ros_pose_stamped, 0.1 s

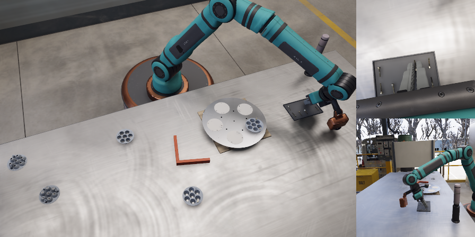R 457 656 25, -44 -18 -88, -39 92 1, 6. Base. Camera 1384 87 1046, -63 -1 -78, -2 100 0
pose: {position: {x: 0.4568, y: 0.6560, z: 0.0247}, orientation: {x: 0.194, y: -0.949, z: 0.047, w: 0.243}}
gripper: {position: 0.0061}
base: {forward: 0.0000, left: 0.0000, turn_left: 0.000}

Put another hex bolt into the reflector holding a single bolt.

pose: {position: {x: 0.4693, y: 0.6410, z: 0.0533}, orientation: {x: 0.207, y: -0.952, z: 0.046, w: 0.221}}
gripper: {position: 0.0003}
base: {forward: 0.0000, left: -0.0001, turn_left: 0.000}
